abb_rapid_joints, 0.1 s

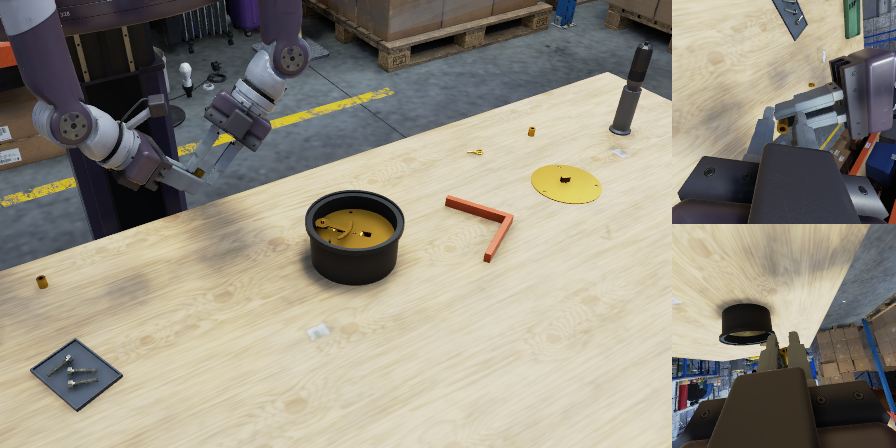R joints -2 44 50 75 82 46 15, 411 -13 928, -1 71 -70, -100 -1 0, 14. L joints -4 48 36 87 84 45 -106, 421 8 949, 0 -70 -71, -50 -62 61, 25. Torso joints 855. Base. Camera 1266 -262 1517, -67 41 -62, 52 85 0
T_ROB_R: MoveAbsJ [-2.4,44.0,50.5,74.8,81.9,45.5,14.9], vmax, fine, tool0;
T_ROB_R: g_MoveTo 13.6;
T_ROB_L: MoveAbsJ [-3.9,47.6,35.6,86.9,84.0,44.9,-106.0], vmax, fine, tool0;
T_ROB_L: g_MoveTo 25.3;
Set_torso [855.0];
Set_base [0.0,0.0,0.0];

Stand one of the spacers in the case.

T_ROB_R: g_MoveTo 0.0;
T_ROB_L: MoveAbsJ [-3.8,47.6,35.7,86.8,84.2,45.3,-106.4], vmax, fine, tool0;
